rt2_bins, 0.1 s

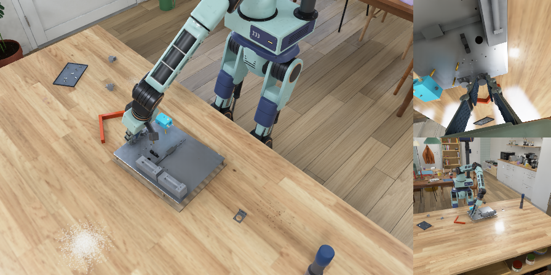R 641 1 838, 6 -42 -91, 99 12 1, 22. Base. Camera 1015 767 1765, -45 -48 -75, -73 69 0

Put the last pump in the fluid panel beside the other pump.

0 128 128 127 128 128 128 238 128 128 128
